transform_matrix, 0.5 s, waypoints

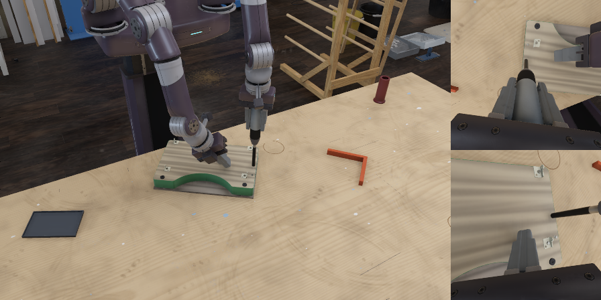R 456 20 74, -1 57 -82, 50 71 49, 0. L 479 106 201, -3 1 -100, -64 -76 1, 32. Base. Camera 1332 -429 899, -70 36 -62, 46 89 -1
right matrix: -0.867 0.498 -0.008 0.456 0.404 0.713 0.573 0.020 0.291 0.493 -0.820 0.074; gripper: 0.000
left matrix: 0.765 -0.644 -0.026 0.479 -0.644 -0.765 0.012 0.106 -0.027 0.007 -1.000 0.201; gripper: 0.032
base: 0.000 0.000 0.000

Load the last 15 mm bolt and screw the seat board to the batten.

left matrix: 0.765 -0.644 -0.026 0.479 -0.644 -0.765 0.015 0.106 -0.029 0.005 -1.000 0.202; gripper: 0.022
